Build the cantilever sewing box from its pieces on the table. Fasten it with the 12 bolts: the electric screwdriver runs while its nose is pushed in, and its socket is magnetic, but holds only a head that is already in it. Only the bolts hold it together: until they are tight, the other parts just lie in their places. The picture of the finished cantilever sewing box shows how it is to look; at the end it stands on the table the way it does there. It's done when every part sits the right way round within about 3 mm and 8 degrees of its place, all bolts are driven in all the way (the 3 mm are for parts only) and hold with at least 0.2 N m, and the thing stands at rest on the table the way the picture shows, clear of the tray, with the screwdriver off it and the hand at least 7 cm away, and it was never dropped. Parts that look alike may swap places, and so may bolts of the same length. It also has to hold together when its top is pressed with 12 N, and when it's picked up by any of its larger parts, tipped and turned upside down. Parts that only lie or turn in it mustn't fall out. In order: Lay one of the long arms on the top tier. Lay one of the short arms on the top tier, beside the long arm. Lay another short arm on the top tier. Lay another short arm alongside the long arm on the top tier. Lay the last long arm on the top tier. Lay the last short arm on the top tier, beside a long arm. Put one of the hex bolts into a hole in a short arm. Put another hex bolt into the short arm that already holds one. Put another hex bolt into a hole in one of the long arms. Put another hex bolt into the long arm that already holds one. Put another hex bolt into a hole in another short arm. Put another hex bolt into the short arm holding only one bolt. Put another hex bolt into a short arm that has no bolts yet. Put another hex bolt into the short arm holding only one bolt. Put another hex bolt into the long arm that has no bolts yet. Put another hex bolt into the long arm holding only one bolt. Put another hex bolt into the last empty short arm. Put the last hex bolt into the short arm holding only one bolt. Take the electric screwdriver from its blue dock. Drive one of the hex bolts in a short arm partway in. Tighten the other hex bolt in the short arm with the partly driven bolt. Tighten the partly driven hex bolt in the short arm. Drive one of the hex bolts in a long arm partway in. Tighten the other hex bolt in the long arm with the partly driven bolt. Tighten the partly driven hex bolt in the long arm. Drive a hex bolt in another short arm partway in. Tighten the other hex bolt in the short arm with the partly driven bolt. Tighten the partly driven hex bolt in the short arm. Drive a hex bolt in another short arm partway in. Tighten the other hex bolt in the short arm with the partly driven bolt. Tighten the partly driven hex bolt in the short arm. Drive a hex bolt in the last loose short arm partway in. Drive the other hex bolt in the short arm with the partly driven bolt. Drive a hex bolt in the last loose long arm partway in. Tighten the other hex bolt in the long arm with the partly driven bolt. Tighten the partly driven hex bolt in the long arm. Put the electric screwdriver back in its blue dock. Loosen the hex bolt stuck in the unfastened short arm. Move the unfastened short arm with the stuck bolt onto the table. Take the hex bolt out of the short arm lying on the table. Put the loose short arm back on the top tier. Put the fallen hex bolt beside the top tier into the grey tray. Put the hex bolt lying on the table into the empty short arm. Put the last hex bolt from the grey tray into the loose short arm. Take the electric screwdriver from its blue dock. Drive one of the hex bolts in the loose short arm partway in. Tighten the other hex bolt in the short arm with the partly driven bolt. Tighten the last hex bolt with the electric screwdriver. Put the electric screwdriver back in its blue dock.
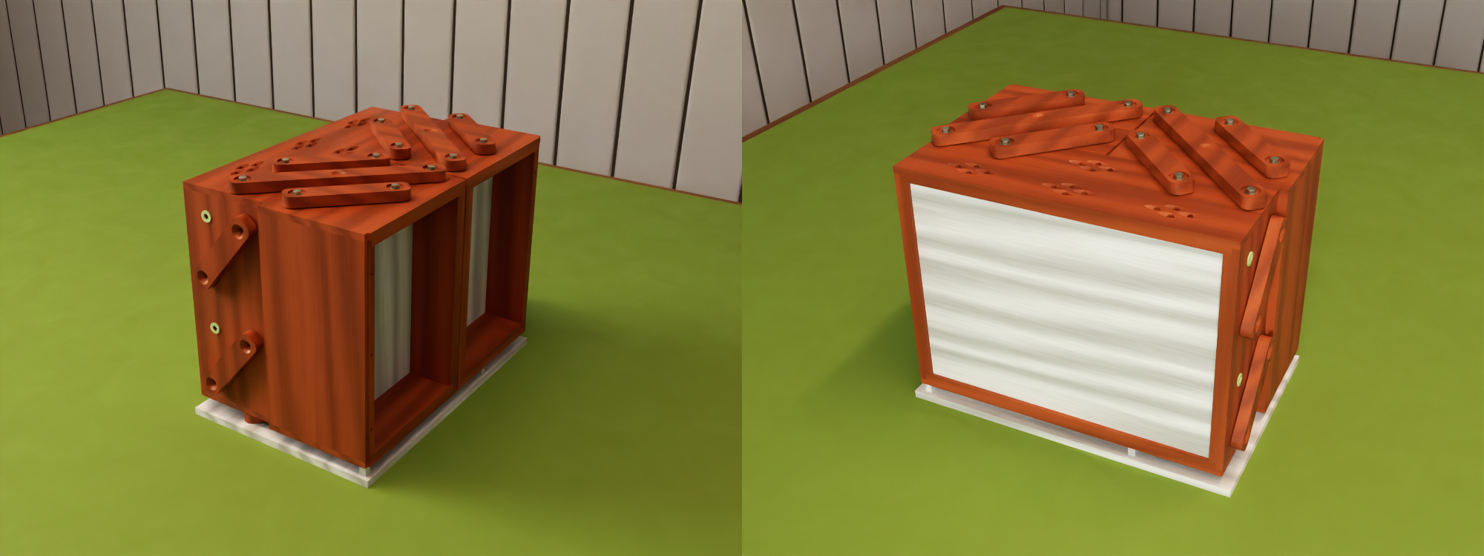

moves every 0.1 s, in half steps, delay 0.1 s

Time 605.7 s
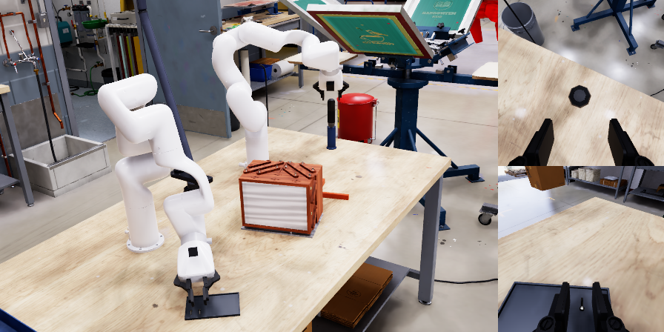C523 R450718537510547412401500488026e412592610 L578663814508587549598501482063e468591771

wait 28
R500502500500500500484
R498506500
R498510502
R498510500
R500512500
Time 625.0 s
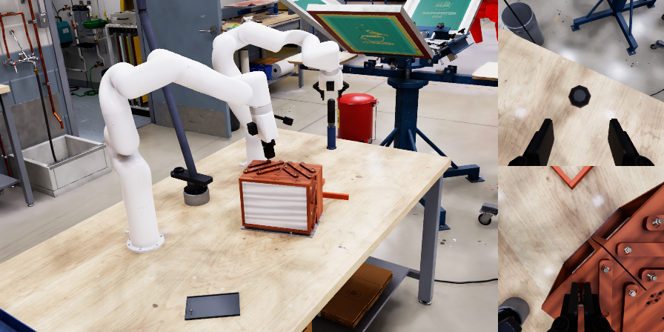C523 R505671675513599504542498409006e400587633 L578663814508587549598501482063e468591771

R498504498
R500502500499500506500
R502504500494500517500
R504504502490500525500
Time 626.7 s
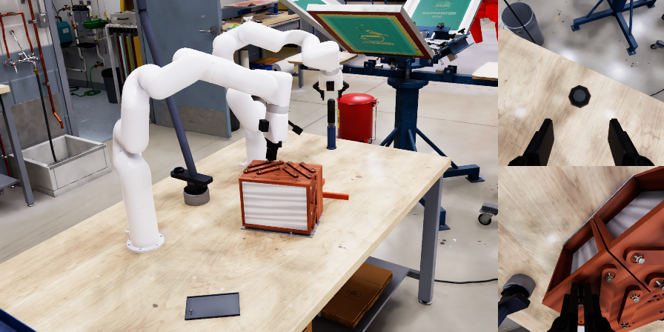C523 R506673675483598493542500409006e419591642 L578663814508587549598501482063e468591771

hold
hold
hold
Re509500485
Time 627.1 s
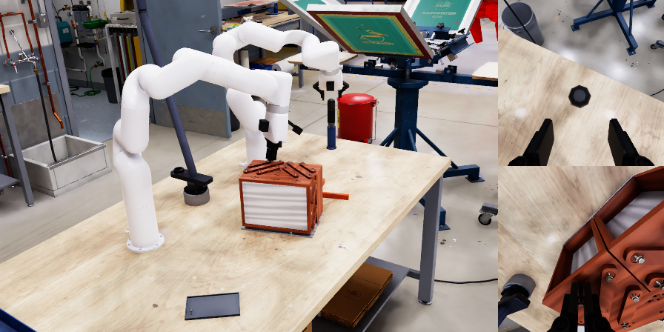C523 R506673675483598493542500409006e419591642 L578663814508587549598501482063e468591771

hold
hold
R500500504
hold
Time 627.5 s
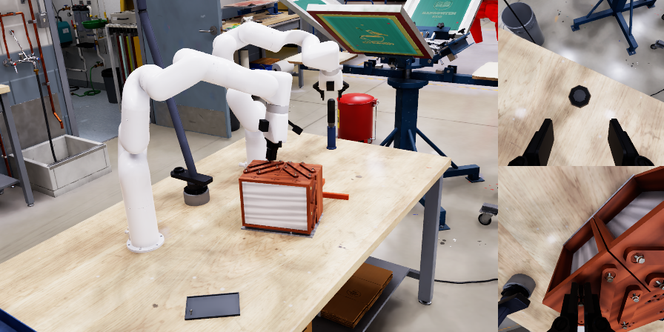C523 R506673675483598493542500409006e420591640 L578663814508587549598501482063e468591771

hold
hold
hold
hold
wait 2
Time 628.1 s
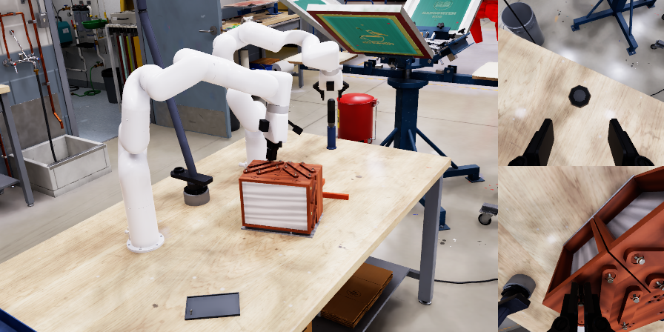C523 R506673675483598493542500409006e420591640 L578663814508587549598501482063e468591771

hold
hold
hold
hold
hold
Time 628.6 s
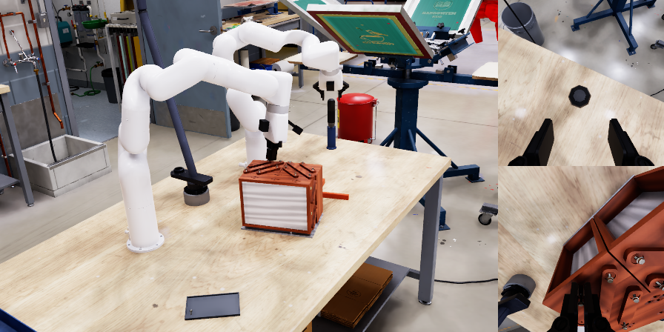C523 R506673675483598493542500409006e420591640 L578663814508587549598501482063e468591771

hold
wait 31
R500500500500500500507
hold
R500500500500500500514
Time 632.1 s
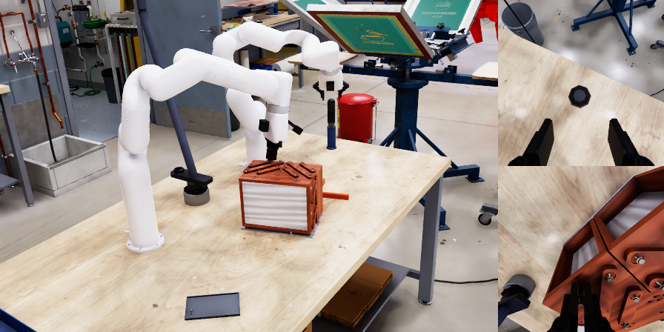C523 R506673675483598493542500409006e420591640 L578663814508587549598501482063e468591771

R500500500500500500508
hold
hold
hold
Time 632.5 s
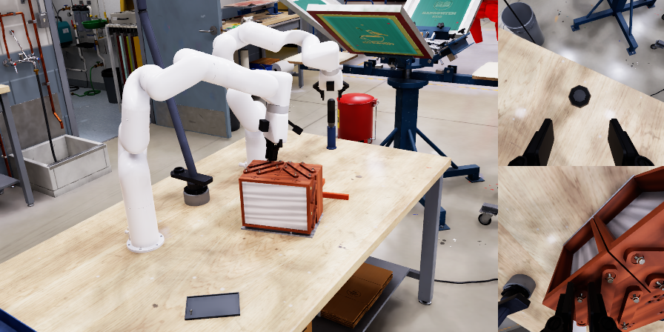C523 R506673675483598493542500409014e420591640 L578663814508587549598501482063e468591771

hold
R500496500
R500490500
R500482498
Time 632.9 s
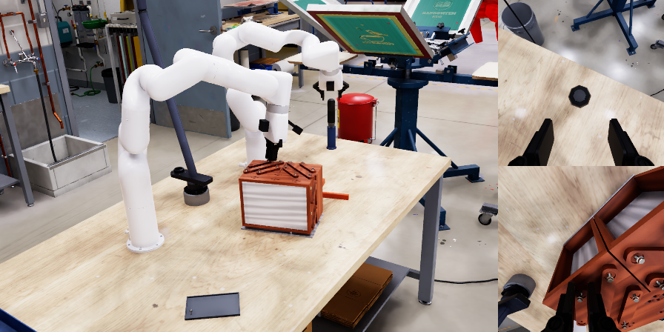C523 R506673675483598493542500409014e420591640 L578663814508587549598501482063e468591771

R499474494500502500500
R498470478502510498500
R495466450503522494500
R493468422503532492512
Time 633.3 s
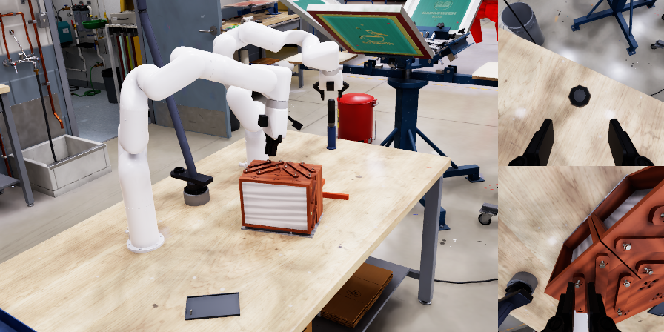C523 R506668673484599494538501408014e418590639 L578663814508587549598501482063e468591771

R490472415503536490500
R486478415503536490500
R488480413501538490500
R487482409501540490500
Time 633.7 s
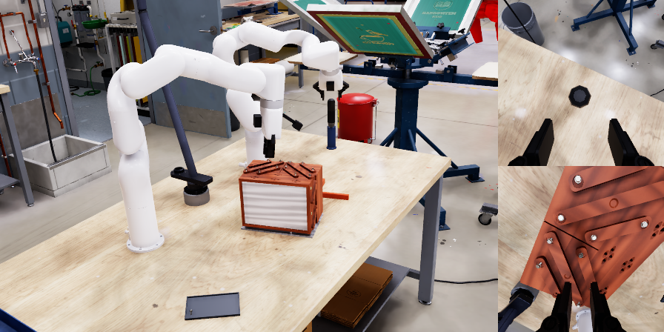C523 R504662655491600499514501401026e407587634 L578663814508587549598501482063e468591771

R488484413501538490500
R490482413499536488500
R489484411497536488500
R490486413497536488500
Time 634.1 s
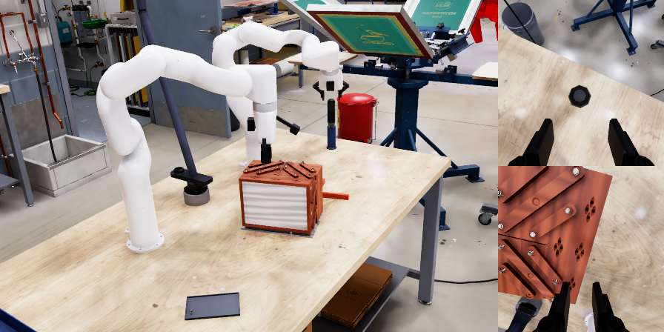C523 R501659637499600501487501401026e397586632 L578663814508587549598501482063e468591771

R489486411497538490500
R489484411497538490500
R490484413495538490500
R490484413493538489500
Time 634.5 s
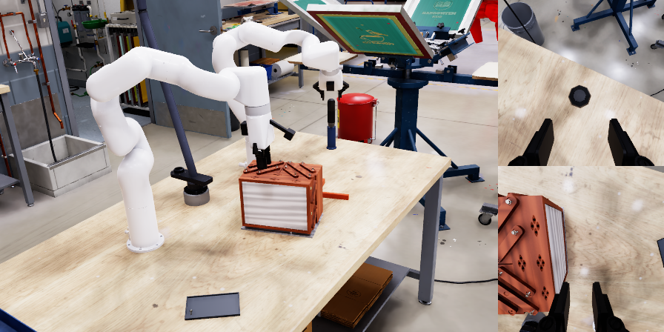C523 R499655618506600498460501408026e390587631 L578663814508587549598501482063e468591771

R490488413493536491500
R487486409493538491500
R485490411493538491500
R483492409489538489500
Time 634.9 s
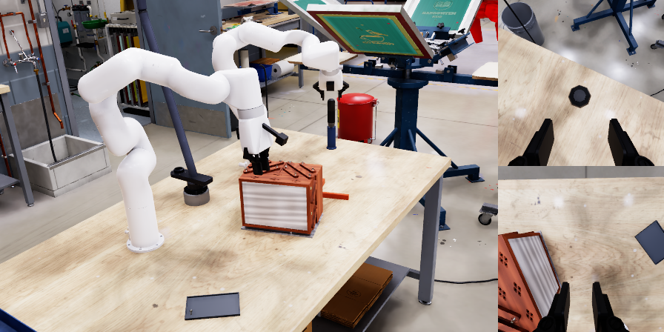C523 R496653600512599491437501422026e386587631 L578663814508587549598501482063e468591771

R482496413489536491500
R481496411489536491500
R479500412487536491500
R475504412485536491500
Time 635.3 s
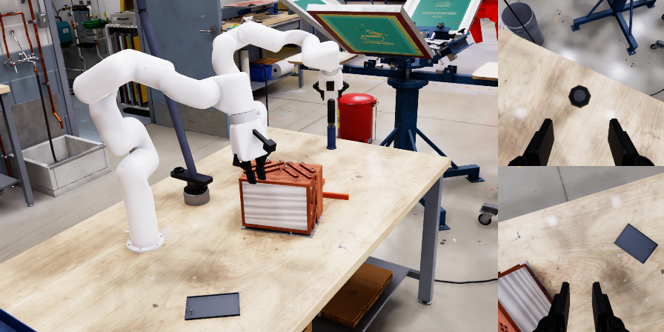C523 R493652582515597481419501441026e384587632 L578663814508587549598501482063e468591771

R474508414483534492500
R470514413481536492500
R466524417479534492500
R462530419477532494500e500500500
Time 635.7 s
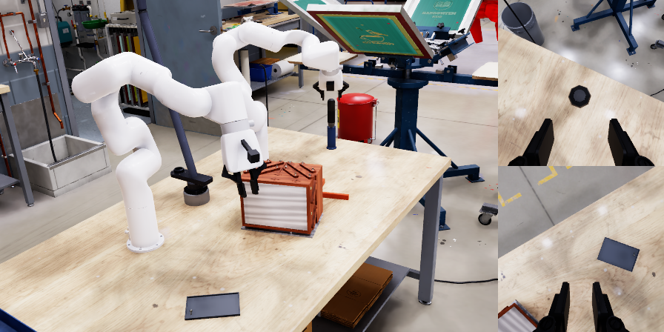C523 R487654564513593466407500464026e384587634 L578663814508587549598501482063e468591771

R456540420475530494500
R453552426473526495500
R444566435469524495500
R439572450469518495500
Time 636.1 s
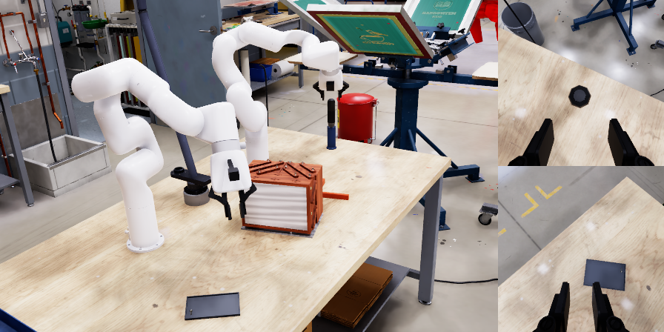C523 R477663548508585448401500484026e385587634 L578663814508587549598501482063e468591771

R436582466470510497500
R438586478470504497500
R443590487472500499500
R437594490474500499500
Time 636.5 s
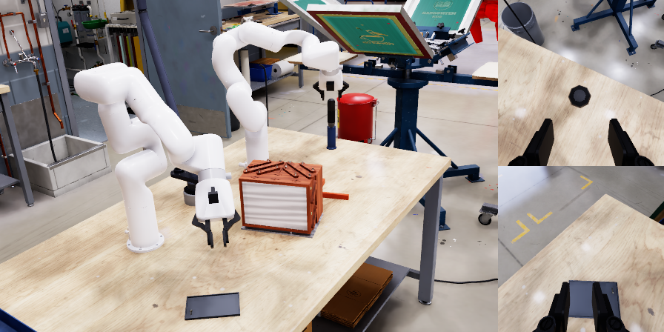C523 R465679541506572431400500491026e388587636 L578663814508587549598501482063e468591771

R439594492474500499500
R441592492474500499500
R445596491474500499500
R451590493476500498500
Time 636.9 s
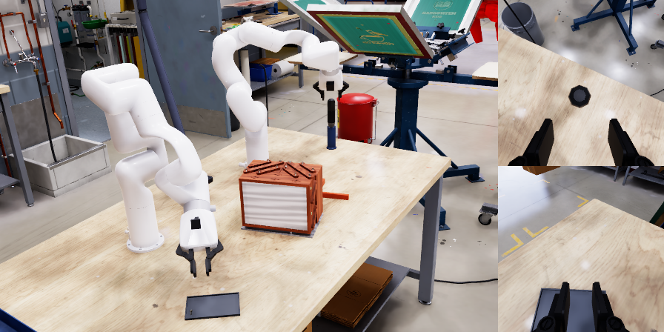C523 R452698539507559419400499491026e395586630 L578663814508587549598501482063e468591771

R459588494478498498500
R469574495482500498500
R484556498490500499500
R496530498
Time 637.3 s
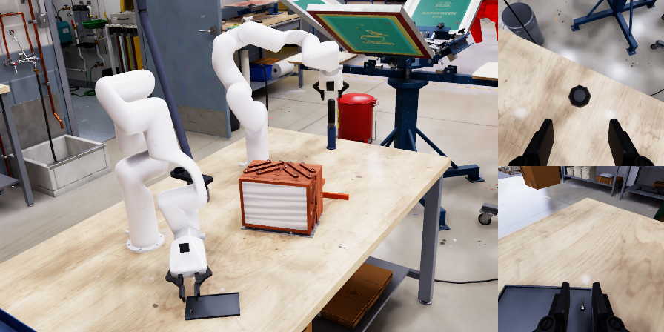C523 R444715538508548413400500491026e409589617 L578663814508587549598501482063e468591771

hold
hold
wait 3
R500500498
hold
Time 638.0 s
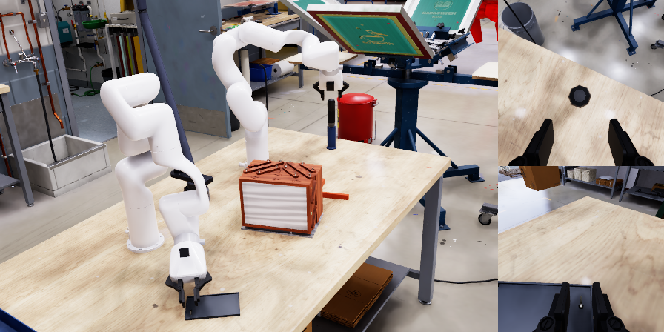C523 R444718537508547412400500491026e413591613 L578663814508587549598501482063e468591771

hold
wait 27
R500500500500504500484
R502504500500512500500
R504508498500520500500
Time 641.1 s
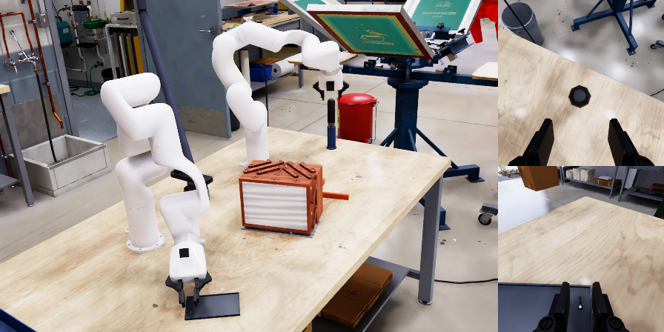C523 R443718537506547412400500493026e413591613 L578663814508587549598501482063e468591771

R502512500500522500500
R500512500500518500500
R500512502500510500500
R502510500
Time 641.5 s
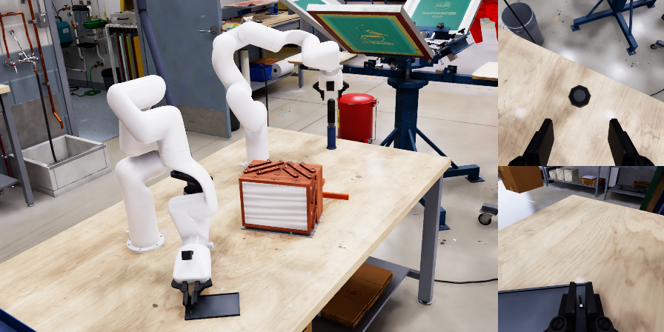C523 R444720537495547412400500506010e417593611 L578663814508587549598501482063e468591771

R500508500500502500500
R500504498
R500504502
R500500500
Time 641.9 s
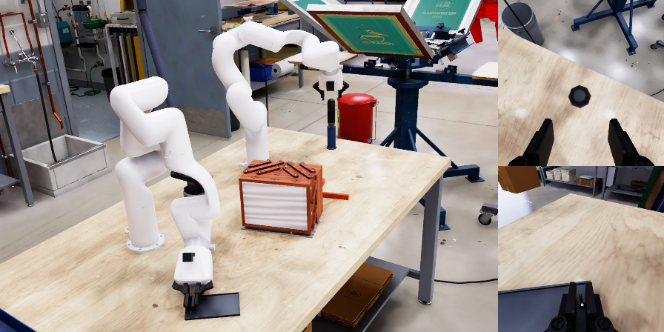C523 R444721537493547412400500507010e419594610 L578663814508587549598501482063e468591771

hold
hold
hold
hold
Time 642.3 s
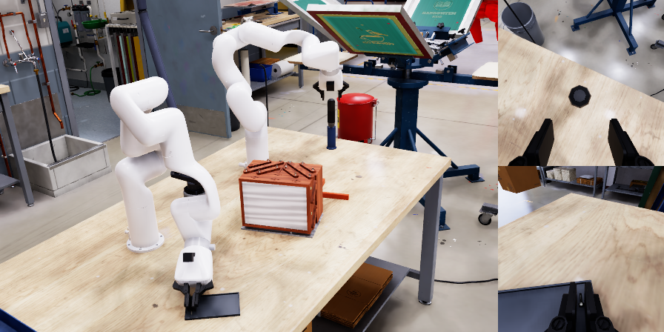C523 R444721537494547412400500507009e419594610 L578663814508587549598501482063e468591771

hold
hold
hold
R502500500
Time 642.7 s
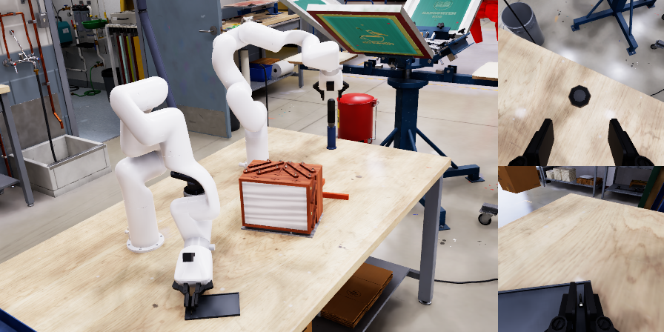C523 R444721537493547412400500508009e419594610 L578663814508587549598501482063e468591771

R504502500
R506504499
R506504499
R506502499
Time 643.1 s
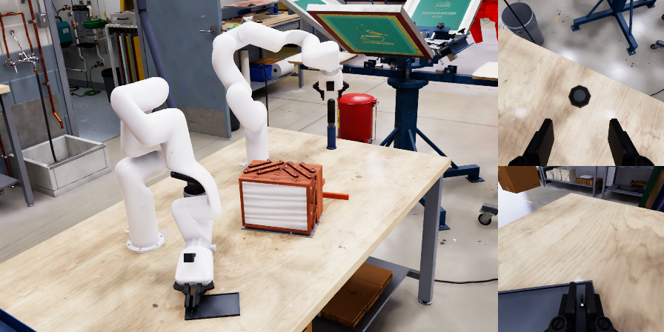C523 R445722537493547412400500508010e420594609 L578663814508587549598501482063e468591771

R506502499
R508500499
hold
R504500500
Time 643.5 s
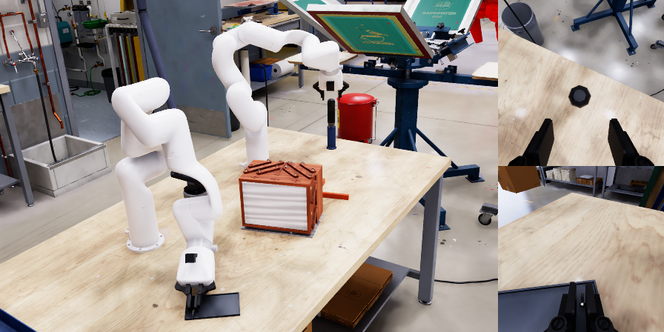C523 R446722537493547412400500508010e421595609 L578663814508587549598501482063e468591771

R500502500
R500502500
R498502500
R496502500
R496502500500500500490
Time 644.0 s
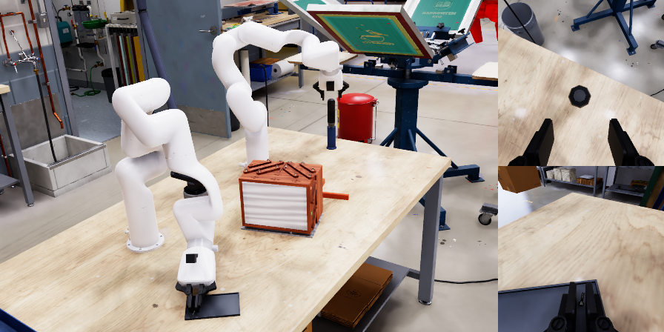C523 R446722537493547412400500507010e421595609 L578663814508587549598501482063e468591771

hold
hold
hold
R500502500
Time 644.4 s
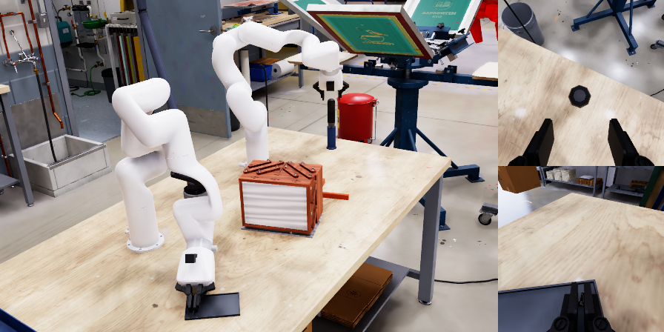C523 R446722537493546412400500508006e421595609 L578663814508587549598501482063e468591771

hold
hold
R500500500
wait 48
R500496500
R500488500
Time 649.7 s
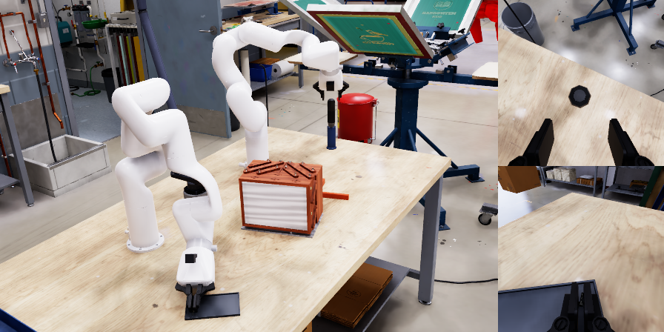C523 R446722537493547412400500508006e421595609 L578663814508587549598501482063e468591771

R502478502
R507468505502498500500
R524452520510492499500
R541438534516484500500
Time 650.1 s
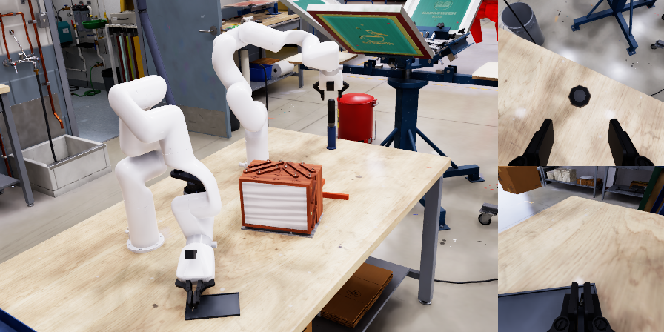C523 R446718537494547412400500507006e417592612 L578663814508587549598501482063e468591771

R557428545520480502500
R561430552524478502500
R565428554526478501500
R568428556526476503500
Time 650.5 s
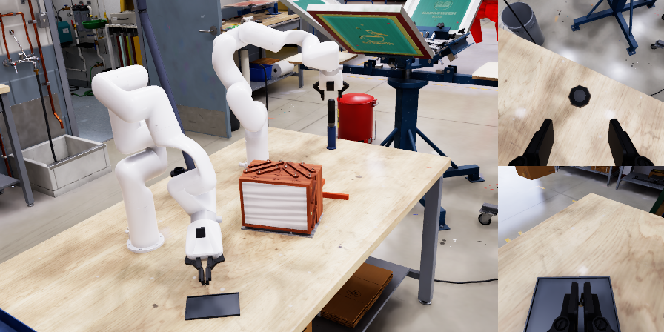C523 R456705546504558418400499495006e402587626 L578663814508587549598501482063e468591771

R570428556526474503500
R570428558527474505500
R570426558525474506500
R568428558525474508500
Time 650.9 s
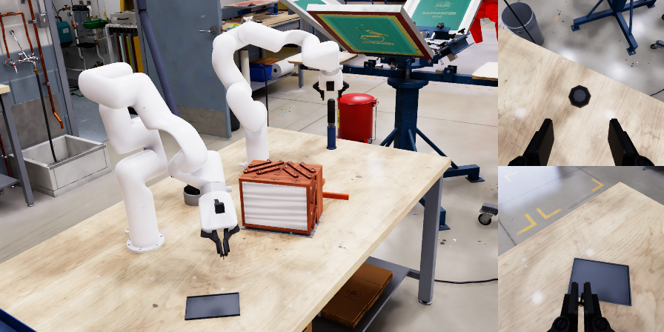C523 R469690557514572432402498478006e389587637 L578663814508587549598501482063e468591771

R566432558525472508500
R560436561523468510500
R554444563521466510500
R550448561519464510500
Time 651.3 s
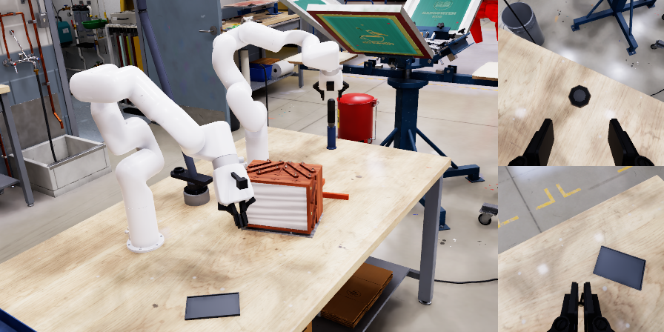C523 R482677569521583448409497459006e381588638 L578663814508587549598501482063e468591771

R542456558517464512500
R535458555513462511500
R531464553511462511500
R527470550511464509500
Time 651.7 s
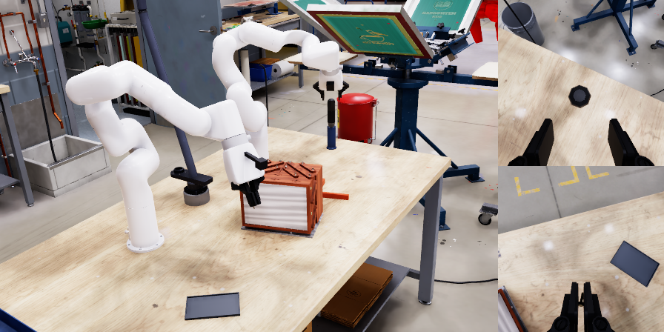C523 R491667581526590464423497436006e378588634 L578663814508587549598501482063e468591771

R523474550509462509500
R519476546507462509500
R517478547505460510500
R512482545505462510500
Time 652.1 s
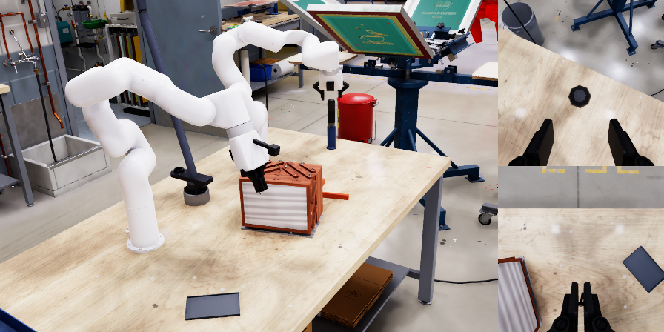C523 R496661591528593476443496418006e377589631 L578663814508587549598501482063e468591771

R508486545505462508500
R508486545503460508500
R504492542503460508500
R504492540503460506500
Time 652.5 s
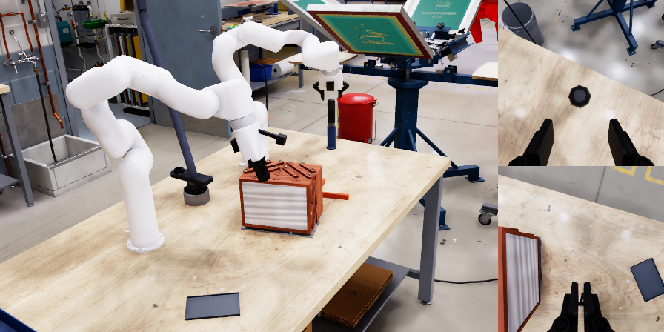C523 R498658601528595486468496405006e378589628 L578663814508587549598501482063e468591771

R502494540503460506500
R500494540501462506500
R498498540500462504500
R498498540500460504500
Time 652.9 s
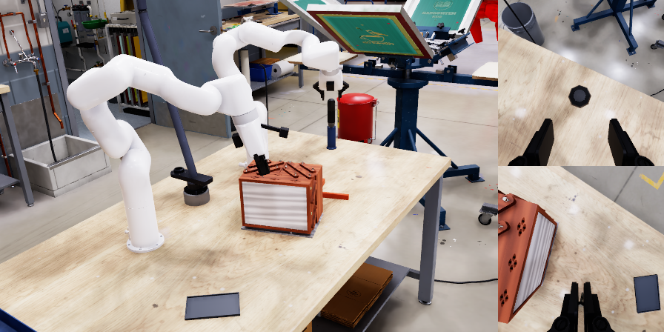C523 R499657609526596495496496400006e378589626 L578663814508587549598501482063e468591771

R496502539500460504500
R496502539498460504500
R491502535498460502500
R491502537500460502500
